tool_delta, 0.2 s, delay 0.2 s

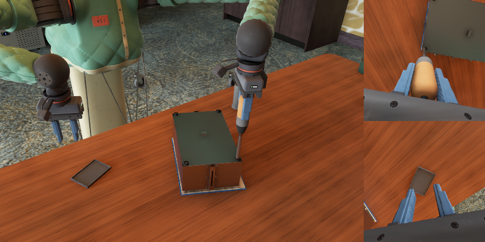R -327 581 767, 0 100 1, -99 1 -10, 34. L 169 494 768, -1 100 0, -7 0 100, 35. Camera 791, 0 57 82, 100 0 0

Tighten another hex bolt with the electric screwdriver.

R500500500 L499503502500500500490
